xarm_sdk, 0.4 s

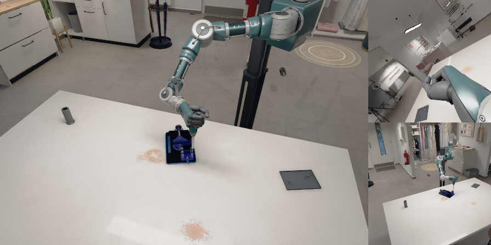R 100 -645 274, 82 57 -10, 57 -82 2, 0, tips 35 65 102, 20 40 66, 5 36 69, -9 30 66, -21 29 65. Base. Camera 549 -1209 886, -55 51 -66, 68 73 0
arm.set_servo_cartesian([100.1, -644.7, 273.7, 166.8, -84.2, 48.1])
arm.set_gripper_position(0)
arm.move_thumb(34.9, 64.8, 101.7)
arm.move_index(20.4, 40.2, 65.6)
arm.move_middle(5.4, 36.0, 68.8)
arm.move_ring(-8.9, 30.1, 66.0)
arm.move_little(-20.6, 28.8, 65.1)
base.move(0.0, 0.0, 0.0)

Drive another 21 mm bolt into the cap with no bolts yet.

arm.set_servo_cartesian([100.1, -645.9, 272.7, 167.4, -83.9, 47.5])
arm.move_thumb(34.7, 65.1, 101.4)
arm.move_index(20.4, 45.3, 56.7)
arm.move_middle(5.1, 43.0, 56.8)
arm.move_ring(-10.5, 42.9, 53.2)
arm.move_little(-21.2, 38.9, 48.1)
base.move(0.1, 0.0, 0.0)
